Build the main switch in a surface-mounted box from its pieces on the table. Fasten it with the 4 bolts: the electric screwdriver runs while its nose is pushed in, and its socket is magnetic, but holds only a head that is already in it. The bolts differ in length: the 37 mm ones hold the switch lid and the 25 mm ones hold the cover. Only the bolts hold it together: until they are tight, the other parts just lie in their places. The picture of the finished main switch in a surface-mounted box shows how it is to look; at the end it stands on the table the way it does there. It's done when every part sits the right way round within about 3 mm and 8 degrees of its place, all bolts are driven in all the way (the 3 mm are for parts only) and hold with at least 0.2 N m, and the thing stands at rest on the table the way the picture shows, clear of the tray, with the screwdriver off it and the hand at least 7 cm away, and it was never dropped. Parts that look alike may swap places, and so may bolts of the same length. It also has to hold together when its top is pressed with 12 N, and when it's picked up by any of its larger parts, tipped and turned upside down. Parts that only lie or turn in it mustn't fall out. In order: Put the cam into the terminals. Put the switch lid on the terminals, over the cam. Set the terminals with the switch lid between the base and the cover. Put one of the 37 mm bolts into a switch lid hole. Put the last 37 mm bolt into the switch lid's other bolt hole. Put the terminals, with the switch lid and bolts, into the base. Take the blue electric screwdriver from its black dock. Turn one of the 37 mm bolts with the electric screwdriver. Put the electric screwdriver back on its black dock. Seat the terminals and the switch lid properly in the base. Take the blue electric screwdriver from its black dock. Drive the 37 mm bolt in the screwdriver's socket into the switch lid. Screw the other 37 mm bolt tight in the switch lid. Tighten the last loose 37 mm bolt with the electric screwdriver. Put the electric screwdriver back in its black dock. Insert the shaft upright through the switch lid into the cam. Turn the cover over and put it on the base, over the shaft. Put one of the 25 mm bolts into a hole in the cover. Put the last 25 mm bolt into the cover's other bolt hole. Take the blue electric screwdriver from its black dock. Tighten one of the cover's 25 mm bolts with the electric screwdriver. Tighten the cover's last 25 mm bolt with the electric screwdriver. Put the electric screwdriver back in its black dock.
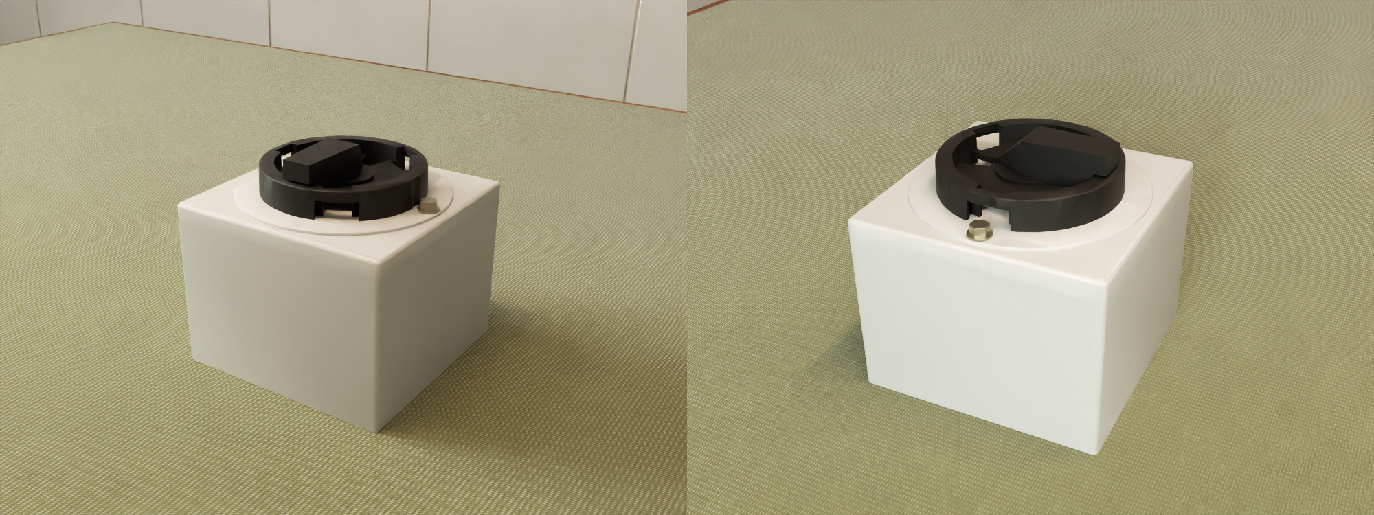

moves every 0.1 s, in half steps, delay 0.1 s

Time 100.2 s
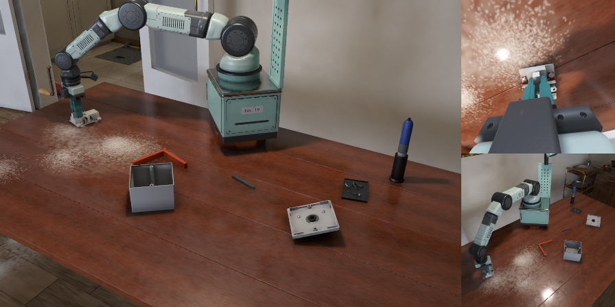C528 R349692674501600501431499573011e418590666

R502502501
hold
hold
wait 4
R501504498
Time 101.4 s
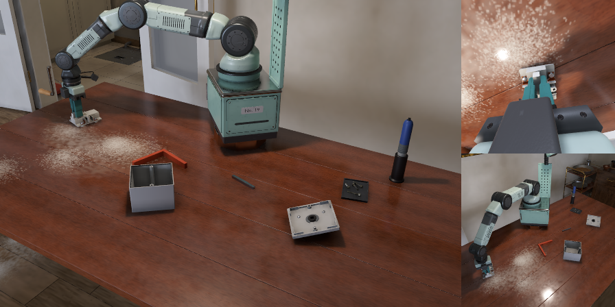C528 R349692674501600501431499572011e418590666

hold
hold
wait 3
R502500501500500500514
R502500501500500500507
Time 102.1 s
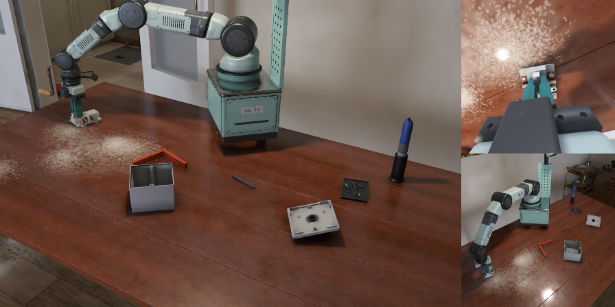C528 R349692674501600501431499572011e418590666

hold
hold
hold
hold
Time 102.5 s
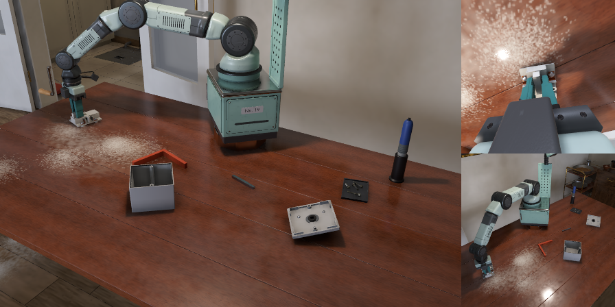C528 R349692674501600501431499572018e418589666

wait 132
R500484500
R500462500
R501450503
R507452505500500500531
R518464515500502500500
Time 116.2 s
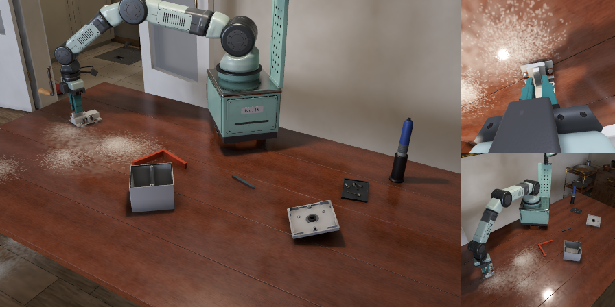C528 R350685675500600502431499572018e419582666

R531476526
R541496539
R546508542497502501500
R539518538
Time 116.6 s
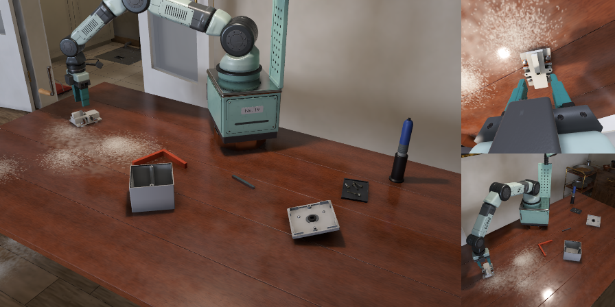C528 R356681681500600501432499573049e423574671

R527524525
R513520511
R505510504
hold
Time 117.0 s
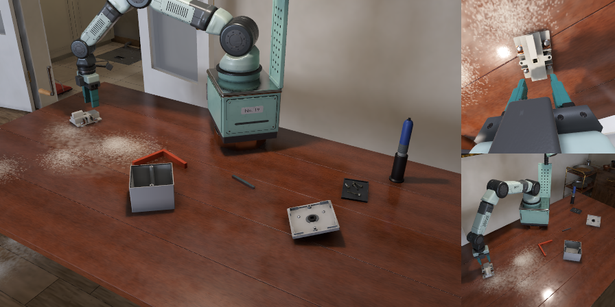C528 R361685685500600500432499574049e423574673

hold
hold
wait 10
R500504500
R500518500
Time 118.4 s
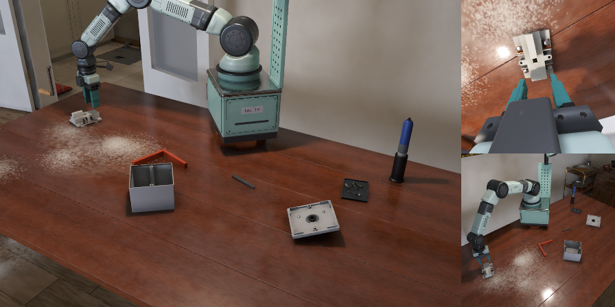C528 R361685685500600500432499574049e423574673

R500536500
R500544500
R498542499
R498532499
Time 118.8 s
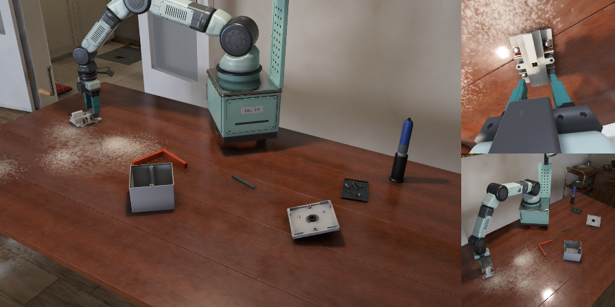C528 R361693685500600500432500574049e421580674

R500522500
R500512500
hold
hold
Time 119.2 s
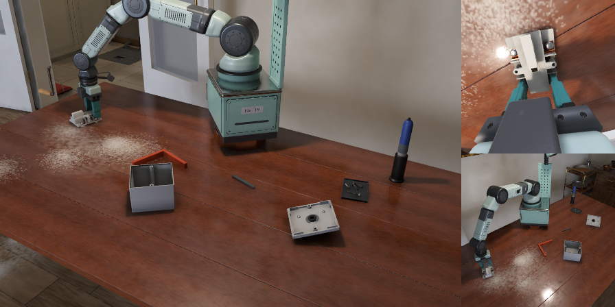C528 R361696685500600500432500574049e421582674

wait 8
R500500500500502500460
R500500500500502500460
R500500500500500500460
R500500500500498500460
